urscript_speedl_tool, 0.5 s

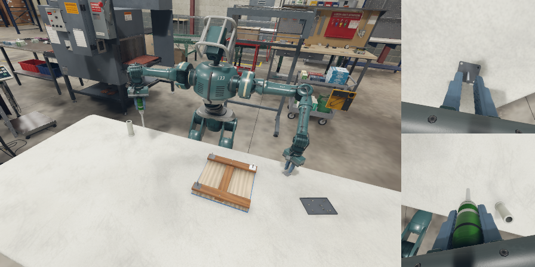R -332 537 1039, 0 100 0, -99 0 -17, 31. L 549 797 824, -1 100 0, -47 -1 88, 18. Base. Camera 1595, 2 56 82, 100 -4 0

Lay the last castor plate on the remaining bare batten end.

speedl(in_tool([0.000, 0.000, 0.000, 0.00, 0.00, 0.00]), a=5) # right
rq_move(255) # right
speedl(in_tool([0.001, 0.000, 0.026, 0.00, 0.00, 0.00]), a=5) # left
rq_move(212) # left
set_base([0.000, 0.000, 0.000])
